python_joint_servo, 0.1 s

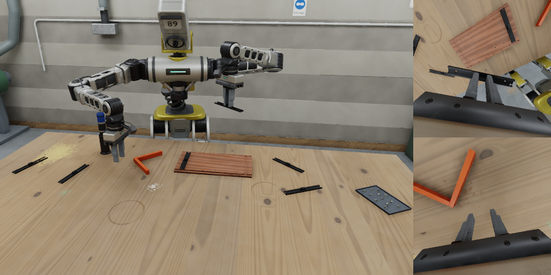R joints 78 47 -82 90 -99 89 -28, 489 -244 59, 0 0 -100, 94 -33 0, 36. L joints 108 46 -86 100 -74 104 2, 431 201 254, 0 0 -100, -81 -58 0, 17. Torso joints 325. Base. Camera 1599 9 623, -91 8 -40, 9 100 1
right.servo_j([1.356, 0.814, -1.427, 1.572, -1.720, 1.562, -0.488])
right.gripper.move(0.036)
left.servo_j([1.878, 0.797, -1.497, 1.741, -1.300, 1.820, 0.034])
left.gripper.move(0.017)
torso.move(0.325)
base.move(0.000, 0.000, 0.000)

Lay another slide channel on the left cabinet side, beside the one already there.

right.servo_j([1.349, 0.899, -1.412, 1.505, -1.708, 1.549, -0.615])
left.gripper.move(0.000)
